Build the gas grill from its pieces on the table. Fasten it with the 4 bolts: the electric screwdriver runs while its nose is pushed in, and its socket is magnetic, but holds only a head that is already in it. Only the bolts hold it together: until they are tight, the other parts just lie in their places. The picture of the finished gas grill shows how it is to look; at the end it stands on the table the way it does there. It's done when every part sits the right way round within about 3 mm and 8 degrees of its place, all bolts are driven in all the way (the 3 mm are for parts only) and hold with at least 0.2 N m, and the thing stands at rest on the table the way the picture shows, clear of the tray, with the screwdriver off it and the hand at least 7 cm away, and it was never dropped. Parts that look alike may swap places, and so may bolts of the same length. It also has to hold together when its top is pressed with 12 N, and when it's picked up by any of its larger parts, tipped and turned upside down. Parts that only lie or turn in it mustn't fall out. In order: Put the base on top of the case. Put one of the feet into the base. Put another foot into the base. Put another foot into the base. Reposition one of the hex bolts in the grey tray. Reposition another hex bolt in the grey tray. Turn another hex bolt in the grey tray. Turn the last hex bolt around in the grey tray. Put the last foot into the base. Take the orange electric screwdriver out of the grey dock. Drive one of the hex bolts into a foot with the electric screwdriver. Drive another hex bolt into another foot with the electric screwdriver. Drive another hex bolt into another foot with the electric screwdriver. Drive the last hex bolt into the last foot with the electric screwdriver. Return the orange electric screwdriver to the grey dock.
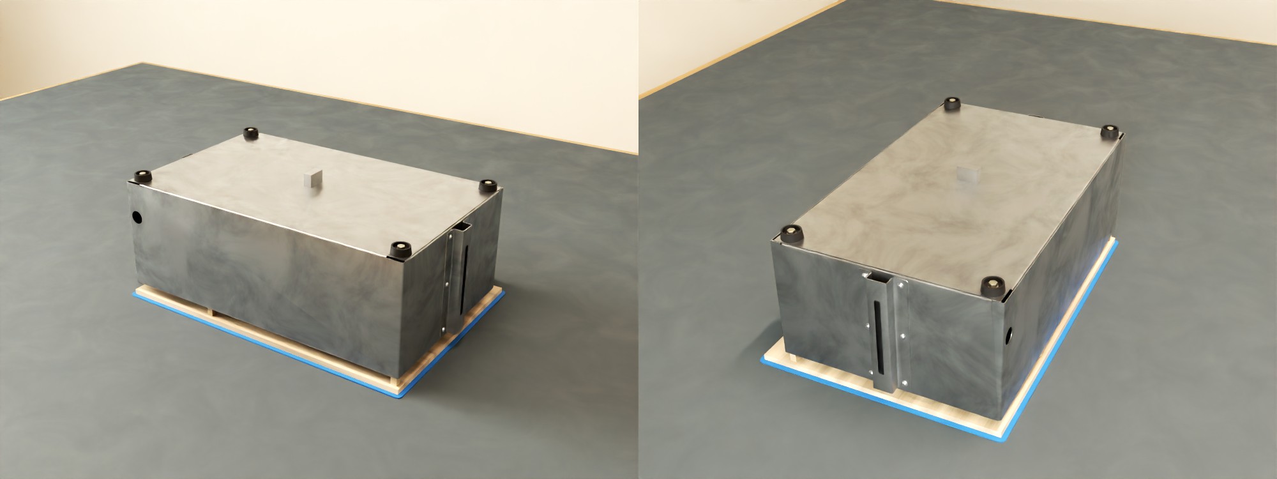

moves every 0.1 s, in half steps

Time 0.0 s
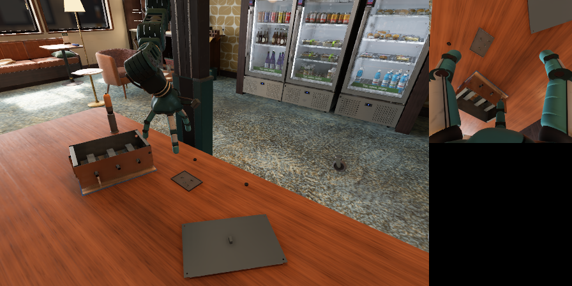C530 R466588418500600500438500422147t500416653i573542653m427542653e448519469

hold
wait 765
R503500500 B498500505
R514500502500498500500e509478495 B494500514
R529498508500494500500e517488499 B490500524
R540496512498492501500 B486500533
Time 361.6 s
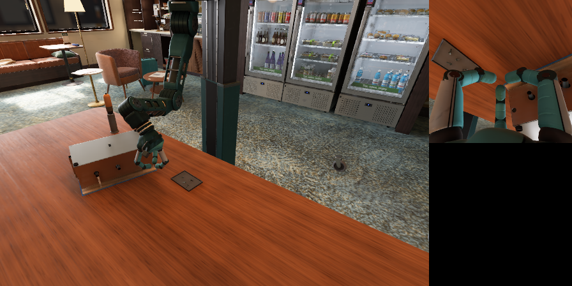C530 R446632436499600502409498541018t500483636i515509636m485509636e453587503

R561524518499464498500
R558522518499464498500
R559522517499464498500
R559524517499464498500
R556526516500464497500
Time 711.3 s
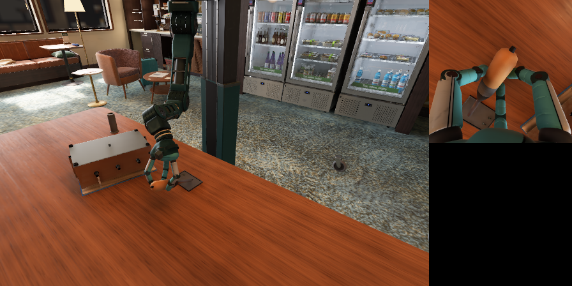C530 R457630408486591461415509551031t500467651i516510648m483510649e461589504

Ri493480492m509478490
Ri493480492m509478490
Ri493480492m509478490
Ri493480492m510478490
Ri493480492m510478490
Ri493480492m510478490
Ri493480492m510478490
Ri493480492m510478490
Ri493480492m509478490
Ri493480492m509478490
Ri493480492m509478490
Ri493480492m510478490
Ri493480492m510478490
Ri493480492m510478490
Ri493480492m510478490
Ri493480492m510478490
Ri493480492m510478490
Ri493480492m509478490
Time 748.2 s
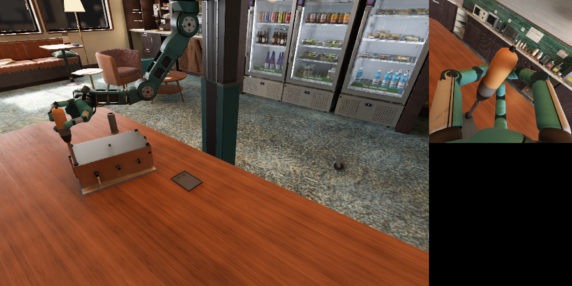C530 R372581425485504401401500515030t500467651i516509648m483510648e421579516

Ri492479491m508479491
Ri492479491m508479491
Ri492479491m508479491
R502514499i492479492m508478491
Ri492479492m508478491
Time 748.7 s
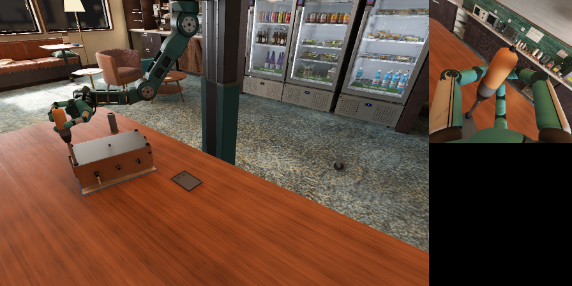C530 R372582425485504401401500515030t500467651i516509648m483510648e421579516

Ri492479492m508478492
Ri492479491m508478491
Ri492479491m508478491
Ri492479491m508479491
Ri492479491m508479491
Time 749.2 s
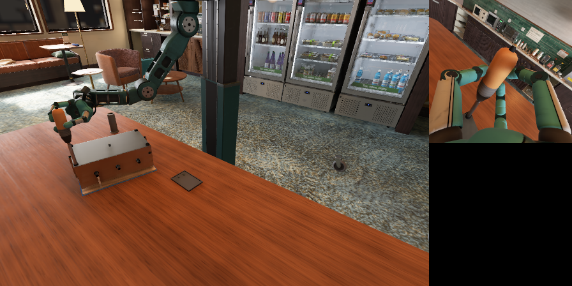C530 R372582425485504401401500515030t500467651i516509648m483510648e421579516

R501514502i492479491m508478491
Ri492479492m508478492
Ri492479492m508478492
Ri492479492m508478492
Ri492479491m508478491
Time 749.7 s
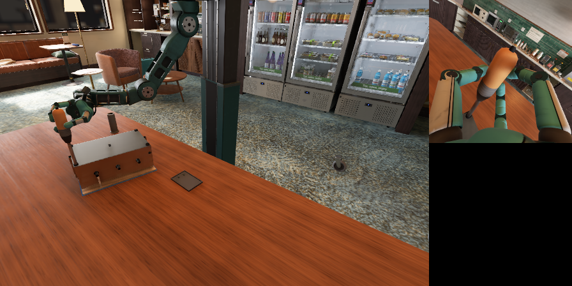C530 R373582425485504401401500515030t500467651i516509648m483510649e421580516

Ri492479491m508479491
Rt500536482i492479492m508479491
R500514500t500535482i492479492m508479491
Ri492479491m508479491
Rt500531487i475486482m525485482
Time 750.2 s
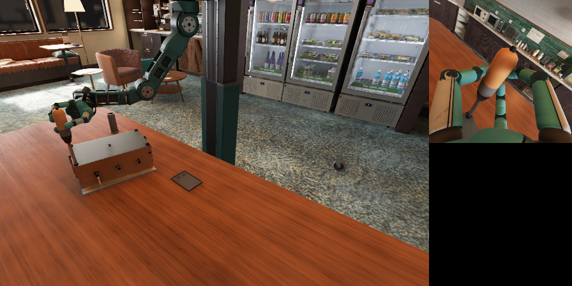C530 R373582425486504401401500514030t500467651i516509649m483510649e421579516

hold
Ri477487485m523486484
Ri480488487m521488486
Ri481489488m520488487
Ri482489488m519488487
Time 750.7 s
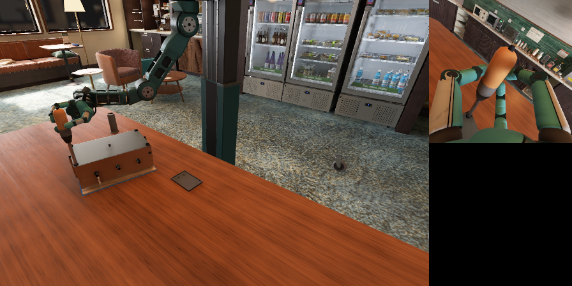C530 R373582425485504401401500515028t500466652i514508647m485509647e421579516

Rt500532487i482489489m519488488
Ri482489489m519488488
Ri483489489m518488488
Rt500531487i483489490m517488489
Ri484489490m516489490
Rt500530487i485489491m516489490
Rt500530488i486489491m515489491
R502514499i486489492m514489491
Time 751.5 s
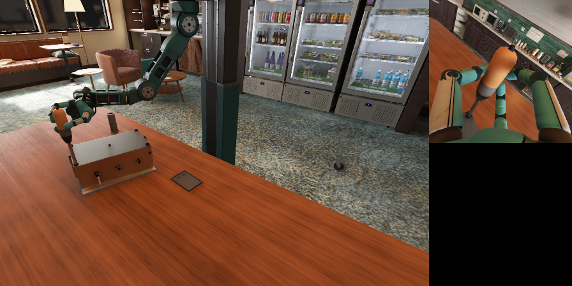C530 R372582425485504401401500515028t500466652i514508647m485509648e421580516

Ri487489492m514489492
Rt500529488i487489492m514489492
R500512500i488489492m513489492
Rt500528488i489490492m512489492
Rt500528489i489490493m511490493
Ri490490494m511490493
Ri490490494m510490493
R502508499i490490494m510489494
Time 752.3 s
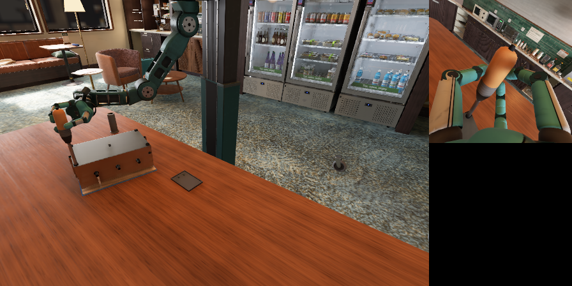C530 R372582425485504401401500515029t500466652i515509648m485509648e421579516

R502502499t500527489i490490494m510489494
R502494499i491490494m509489494
R500488500i491490494m509489494
R501474502i492490495m509489494
R503456500i493490495m509489494
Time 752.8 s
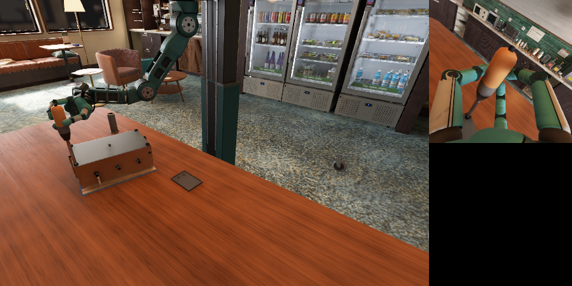C530 R372578425485506401401500515029t500466652i515508648m484509649e421580516

R503456500i493490495m509489494
R501464502i493490495m508489494
R500478500i493490495m508489494
R500492500i494490495m508489494
Ri494490496m508489494
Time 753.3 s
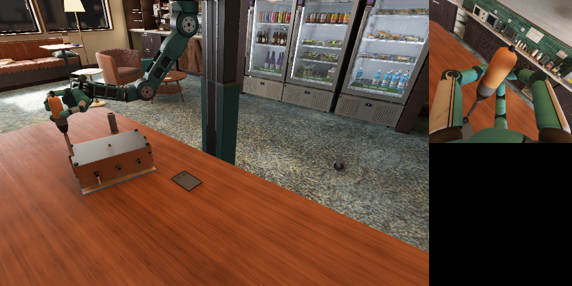C530 R373572425485506401401500515029t500466652i515509648m484509649e421579516

Ri494490496m508489494
Ri494490496m508489494
Ri494490496m507489495
Ri494490496m507489495
Ri495490496m507489495
Ri495490496m507489495
Ri495490496m506489495
Rt500526489i496491496m506489495
Ri496491496m506489495
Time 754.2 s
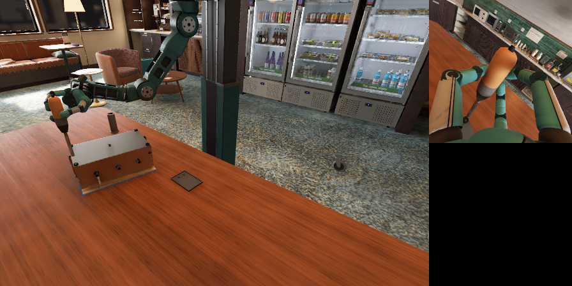C530 R373572425485505401401500515029t500466652i515509648m484509649e421579516

Ri496491497m506489495
Rt500527488i495490496m507488494
Rt500528488i494490496m508488494
Ri494489496m508488494
Ri494489496m508488494
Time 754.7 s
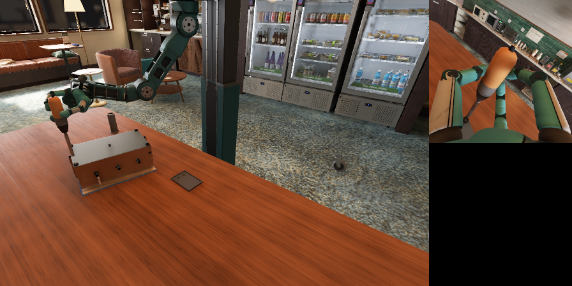C530 R373572425485505401401500515029t500466652i515509648m484509649e421579516

Ri495489496m507488495
Ri495489496m507488495
Ri495490496m507488495
Ri496490496m506488495
Rt500527488i496490496m506488495
Ri497490497m506488495
Ri497490497m506488495
Ri496490497m506488495
Rt500528488i496490497m506488495
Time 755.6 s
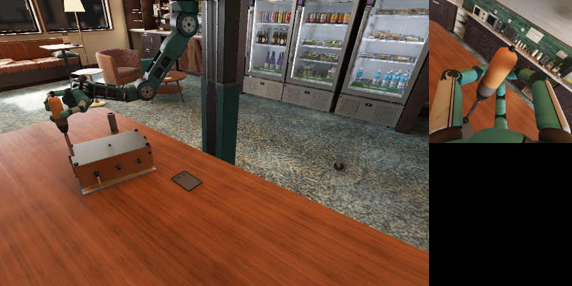C530 R373572425485505401401500515030t500466652i515509649m484509649e421579516

Ri496490497m506487495
Ri496489496m506488495
Rt500527488i496490496m506488495
Ri497490496m505488495
Ri497490497m505488495
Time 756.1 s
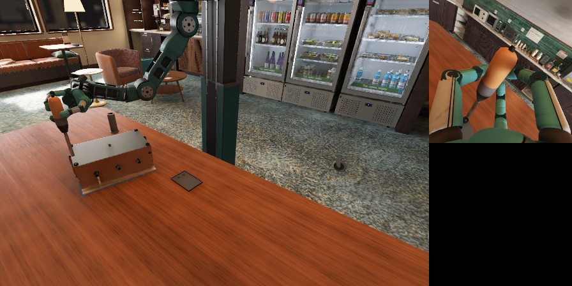C530 R373572425485505401401500515030t500466652i515509648m484509649e421579516

Ri497490497m506487495
Rt500529487i496489496m507487494
Ri495489496m507487494
Ri496489496m507487494
Ri496489496m507487494
Ri496489497m506487495
Ri496489497m506486495
Ri496489497m506486495
Ri496489496m506486494
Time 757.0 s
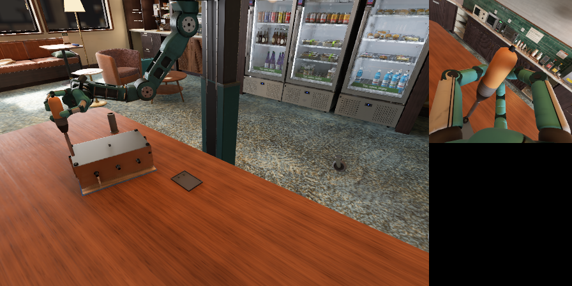C530 R373572425485505401401500515030t500466652i515509649m484509649e421579516

Rt500528488i497489497m506487495
Ri497489497m505487495
Ri497489497m505487495
Ri497489497m505487495
Rt500527488i498489497m505487496
Ri498490497m504487496
Ri498490497m504487495
Ri498490497m505487495
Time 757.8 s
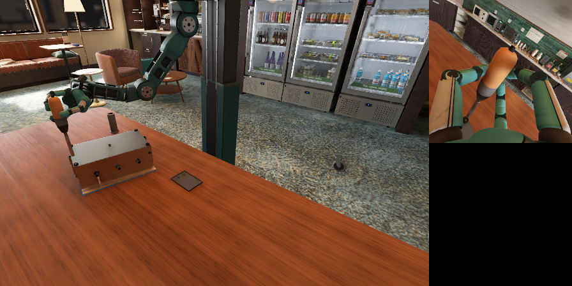C530 R373572425485505401401500515030t500466652i515509649m484509649e421579516

Ri498490497m505487495
Rt500528488i497489497m505487495
Ri497489497m505487495
Ri497489497m505486495
Ri497489497m505486495
Ri497489497m505487495
Ri497489497m505487495
Ri497489497m505487495
Ri497489497m505487495
Ri497489497m505487495
Ri497489497m505487495
Ri497489497m505487495
Ri497489497m505487495
Ri497489497m505487495
Ri497489497m505487495
Ri497489497m505487495
Ri497489497m505487495
Ri497489497m505487495
Ri497489497m505487496
Ri497489497m505487496
Ri497489497m505487495
Ri497489497m505487495
